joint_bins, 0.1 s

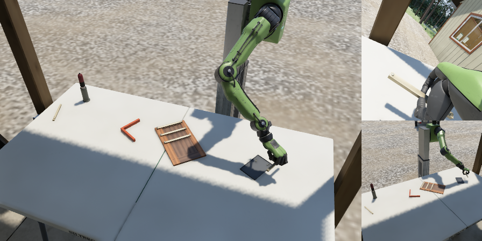R joints -34 58 83 -12 69, 331 -552 77, 15 -10 -98, 93 -34 17, 1, tips 18 34 106, 19 56 108, 7 45 64, -10 42 58. Torso joints 820. Base. Camera 395 -1634 1197, -37 67 -65, 88 48 -1

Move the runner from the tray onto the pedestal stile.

128 128 128 128 128 1 128 128 128 128 128 128 128 128 128 128 128 128 128 123 128 128
